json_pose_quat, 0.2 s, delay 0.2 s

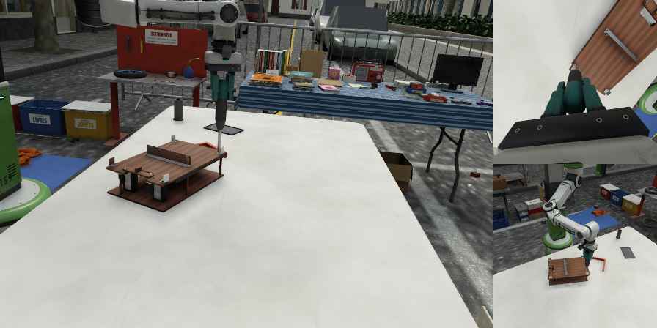R 851 -179 1017, 2 -3 -100, -89 -45 0, 32. Base. Camera 1051 -1332 1266, -9 93 -36, 99 13 7
{"arm": {"position": [0.851, -0.179, 1.017], "rotation": [0.010, 0.851, -0.524, 0.017], "gripper": 0.032}, "base": [0.000, 0.000, 0.000]}

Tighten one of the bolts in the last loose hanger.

{"arm": {"position": [0.851, -0.179, 1.019], "rotation": [0.009, 0.851, -0.524, 0.018], "gripper": 0.000}}
